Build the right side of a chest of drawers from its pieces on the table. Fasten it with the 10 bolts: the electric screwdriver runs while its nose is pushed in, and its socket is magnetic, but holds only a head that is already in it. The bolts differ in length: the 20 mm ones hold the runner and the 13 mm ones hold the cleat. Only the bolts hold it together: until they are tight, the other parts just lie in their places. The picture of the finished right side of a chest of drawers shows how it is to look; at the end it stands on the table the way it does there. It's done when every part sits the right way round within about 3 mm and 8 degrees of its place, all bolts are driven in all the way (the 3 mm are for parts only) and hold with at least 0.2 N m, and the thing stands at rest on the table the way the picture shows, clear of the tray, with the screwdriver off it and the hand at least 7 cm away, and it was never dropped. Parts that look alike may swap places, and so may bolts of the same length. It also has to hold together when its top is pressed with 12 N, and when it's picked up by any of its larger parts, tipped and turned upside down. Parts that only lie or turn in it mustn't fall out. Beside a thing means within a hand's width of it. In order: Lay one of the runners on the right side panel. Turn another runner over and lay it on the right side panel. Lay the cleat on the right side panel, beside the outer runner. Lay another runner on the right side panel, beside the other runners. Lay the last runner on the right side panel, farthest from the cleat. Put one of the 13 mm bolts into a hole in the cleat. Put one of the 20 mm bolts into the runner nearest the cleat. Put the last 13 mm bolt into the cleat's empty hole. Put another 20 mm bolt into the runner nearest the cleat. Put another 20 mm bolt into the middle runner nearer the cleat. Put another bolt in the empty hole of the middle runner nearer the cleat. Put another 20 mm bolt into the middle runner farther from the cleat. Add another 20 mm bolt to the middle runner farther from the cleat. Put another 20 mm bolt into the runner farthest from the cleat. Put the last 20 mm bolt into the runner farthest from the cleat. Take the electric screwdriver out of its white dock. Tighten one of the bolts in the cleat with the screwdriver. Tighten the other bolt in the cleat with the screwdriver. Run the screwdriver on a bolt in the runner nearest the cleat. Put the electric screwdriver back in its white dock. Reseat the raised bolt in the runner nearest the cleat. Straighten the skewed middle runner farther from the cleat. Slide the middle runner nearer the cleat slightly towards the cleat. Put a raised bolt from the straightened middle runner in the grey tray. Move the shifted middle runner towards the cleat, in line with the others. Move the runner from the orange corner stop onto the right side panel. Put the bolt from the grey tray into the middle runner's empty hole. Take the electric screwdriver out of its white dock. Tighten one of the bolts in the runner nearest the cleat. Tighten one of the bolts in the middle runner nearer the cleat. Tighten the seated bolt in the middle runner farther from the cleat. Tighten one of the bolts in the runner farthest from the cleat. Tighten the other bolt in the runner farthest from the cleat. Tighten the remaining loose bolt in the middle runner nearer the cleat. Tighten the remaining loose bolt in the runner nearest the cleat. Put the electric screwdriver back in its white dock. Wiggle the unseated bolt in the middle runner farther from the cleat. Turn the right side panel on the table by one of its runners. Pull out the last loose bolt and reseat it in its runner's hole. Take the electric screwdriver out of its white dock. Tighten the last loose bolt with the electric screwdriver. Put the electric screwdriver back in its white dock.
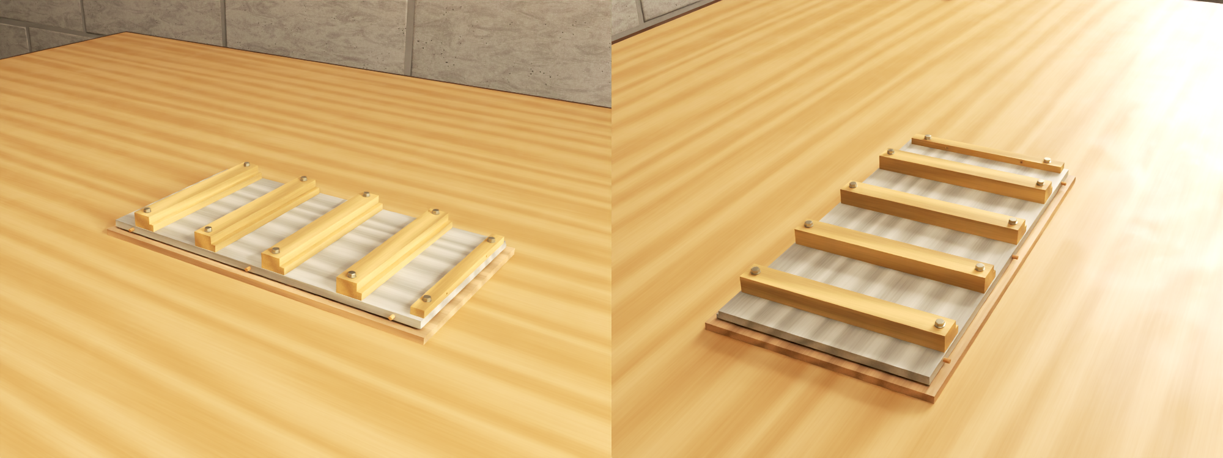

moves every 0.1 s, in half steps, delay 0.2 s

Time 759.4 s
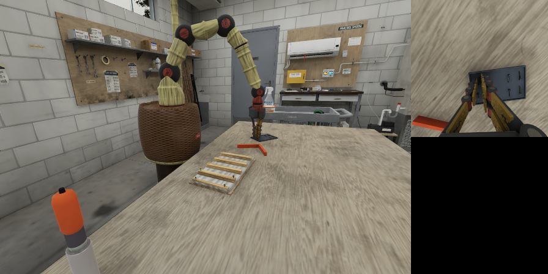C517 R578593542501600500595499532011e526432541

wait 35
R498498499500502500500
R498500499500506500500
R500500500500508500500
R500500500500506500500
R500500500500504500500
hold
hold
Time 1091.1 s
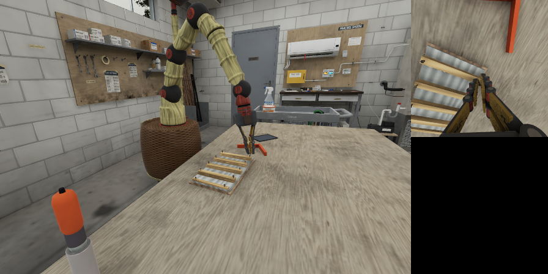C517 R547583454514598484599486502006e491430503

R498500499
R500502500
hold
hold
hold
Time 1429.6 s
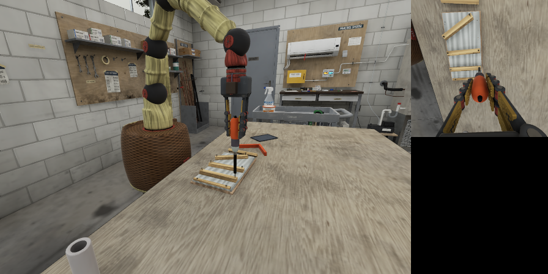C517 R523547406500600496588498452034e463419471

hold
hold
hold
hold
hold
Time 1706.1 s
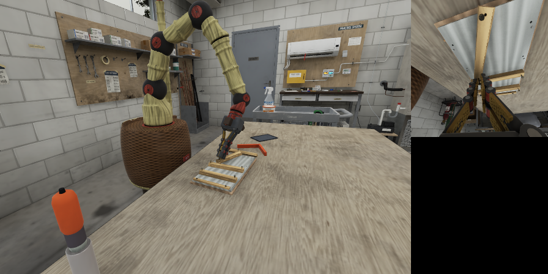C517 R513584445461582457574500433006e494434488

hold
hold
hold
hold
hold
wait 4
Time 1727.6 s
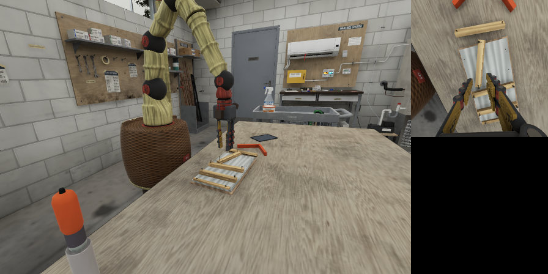C517 R518574450501600499578499437038e469417481

R506496507500424500500
R506500507500416500500
R504500506500412500500
R502500505500410500500
R503498503500410500500
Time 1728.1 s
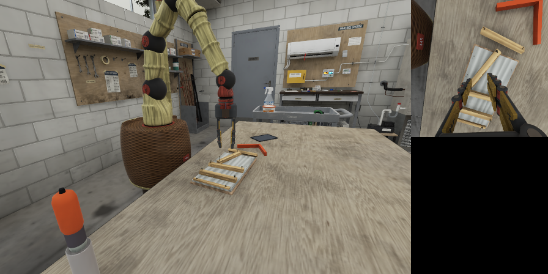C517 R520574452501600499600499497040e469417482

R503498503500410500500
R503498503500410500500
R503498503500412500500
R503498503500412500500
R503498503500410500500
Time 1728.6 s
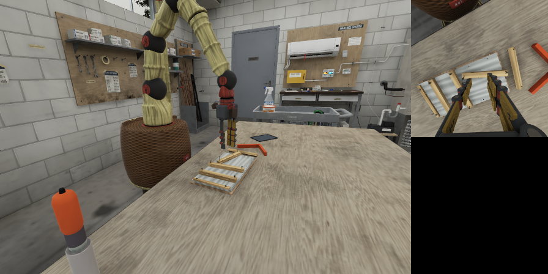C517 R521574453501600500569499572040e470418482

R503498503500410500500
R502498505500410500500
R502502505500410500500
R504506506500412500500
R506512507500420500500
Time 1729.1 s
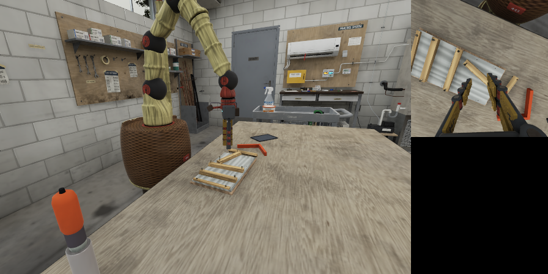C517 R522575454501600501493500600040e471418483

R506514507500430500500
R504512506500448500500
R503508503501466498500
R499502502501482498500
hold
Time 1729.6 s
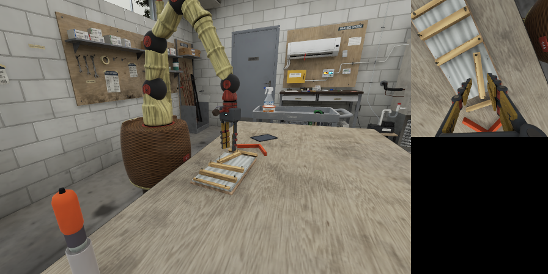C517 R524578455500600501436499577040e475420482

hold
R498498499500500500500
hold
hold
hold
hold
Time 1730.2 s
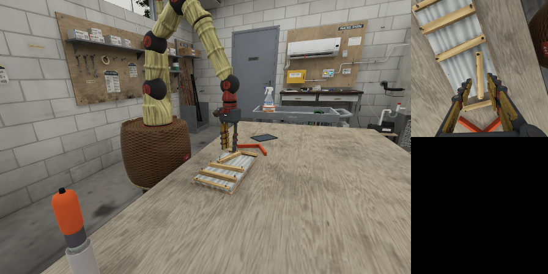C517 R524579455500600501432500573040e475421482

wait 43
R498498499
R498504499
R497512501
R497522501
R498528499
R498530499
R496528500
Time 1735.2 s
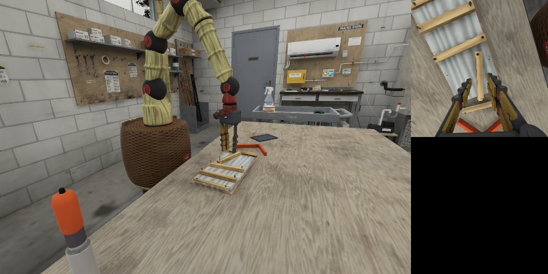C517 R524583456500600501432499573040e478423480

R493522502
R496512499
R498506499
R498502499
R498500499
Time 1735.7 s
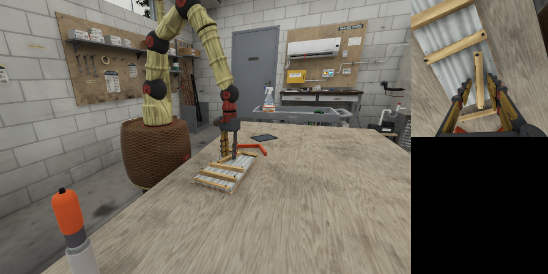C517 R524589455500600501432499573040e481426478

R498498499500500500477
hold
hold
hold
hold
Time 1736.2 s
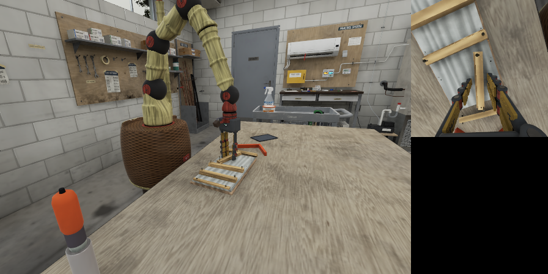C517 R524590455500600501432499573040e482427478

hold
hold
hold
R498496499500500500495
hold
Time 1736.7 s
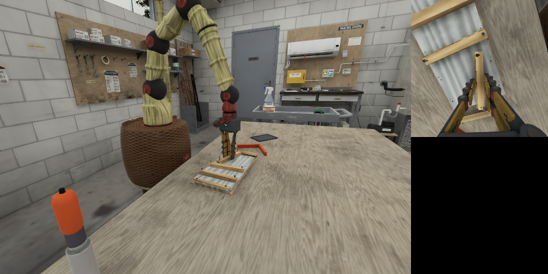C517 R524590455500600501432499573022e482427478

hold
hold
hold
hold
hold
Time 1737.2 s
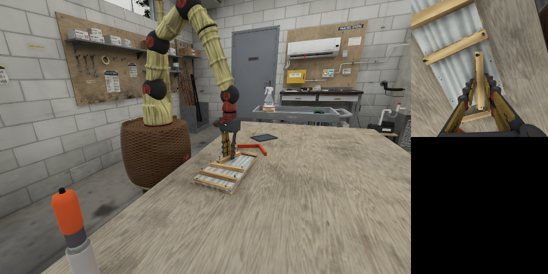C517 R524590455500600501432499573022e482427478

hold
hold
hold
hold
hold
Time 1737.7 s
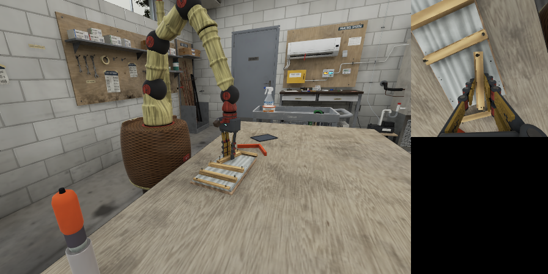C517 R524590455500600501432499573022e482427478

hold
hold
hold
hold
hold
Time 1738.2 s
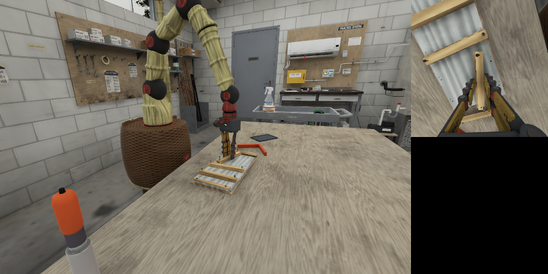C517 R524590455500600501432499573022e482427478

hold
hold
hold
hold
hold
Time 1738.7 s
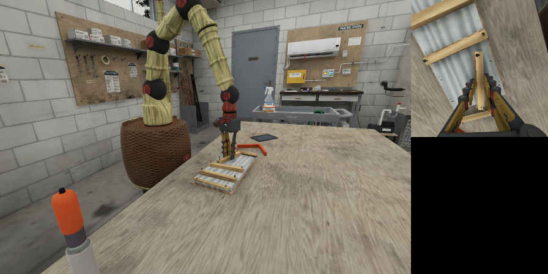C517 R524590455500600501432499573022e482427478

hold
hold
R497490501
R498482499
R497468497500504500500
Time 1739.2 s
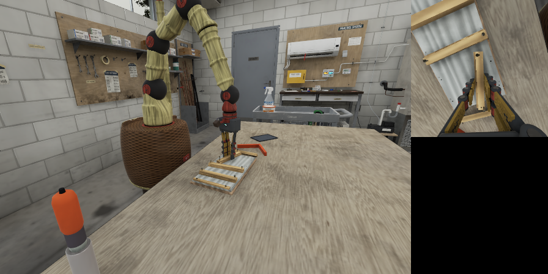C517 R524590455500600501432499573022e482427478

R496456494500510500500
R498448489500522500500
R498450484500538500500
R500458478500556500500
R500470478500568500500
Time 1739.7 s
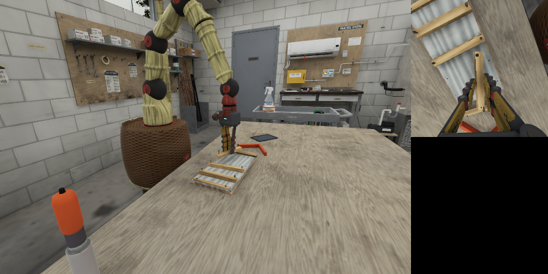C517 R523581454500600501438500579022e476422481

R502482479500576500500
R501492481500582500500
R498504478500582500500
R497514475500576500500
R498524478500562500500
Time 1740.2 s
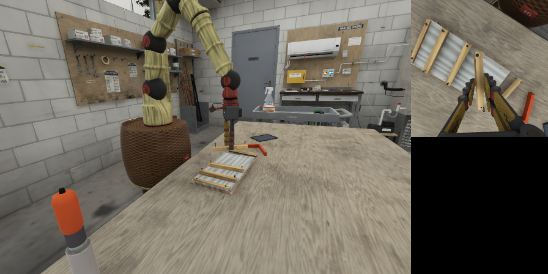C517 R524575449501600501497499600022e473420480

R496532481500546500500
R497534486498528499500
R497530492498514499500
R497520497
R497512501
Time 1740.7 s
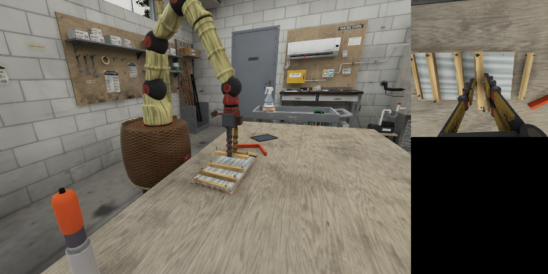C517 R524582444501600500546499589022e477424475

R497504501
hold
hold
hold
hold
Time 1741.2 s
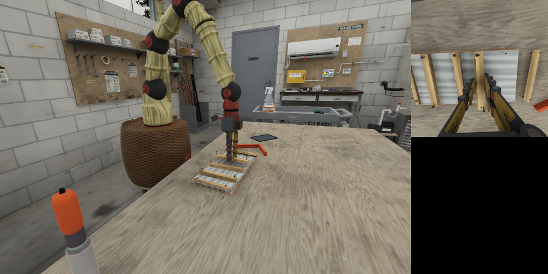C517 R524586443501600500548500588022e479426473

hold
hold
hold
hold
hold
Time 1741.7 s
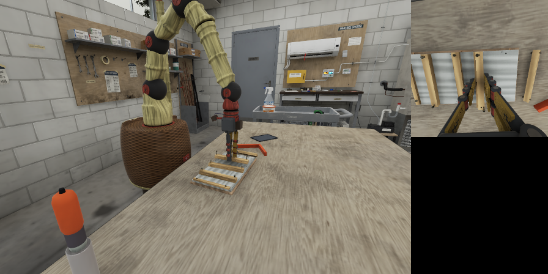C517 R524586443501600500548500588022e479426473

hold
hold
hold
hold
hold
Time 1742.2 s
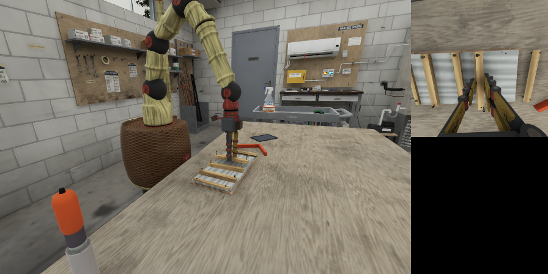C517 R524586443501600500548500588022e479426473

hold
hold
hold
hold
hold
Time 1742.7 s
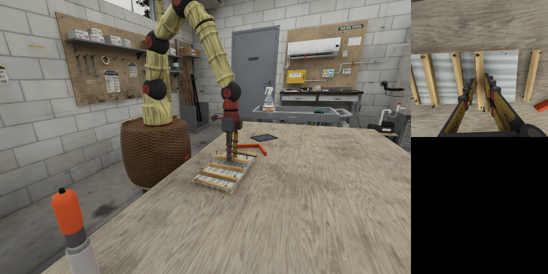C517 R524586443501600500548500588022e479426473

hold
hold
hold
hold
hold
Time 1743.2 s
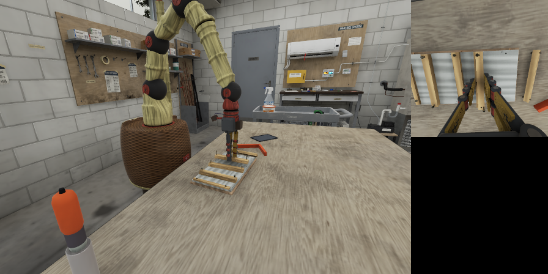C517 R524586443501600500548500588022e479426473

hold
hold
hold
hold
hold
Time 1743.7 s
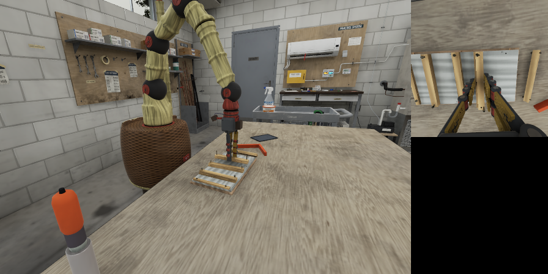C517 R524586443501600500548500588022e479426473

hold
hold
hold
hold
hold
